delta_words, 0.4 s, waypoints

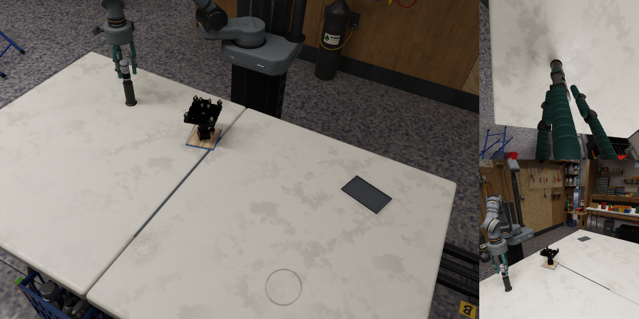R -415 937 1414, 0 100 0, 53 0 -85, 53. Base. Camera 1098, 3 71 71, 100 -4 0

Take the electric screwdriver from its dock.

R right 0 close 48 B500500500
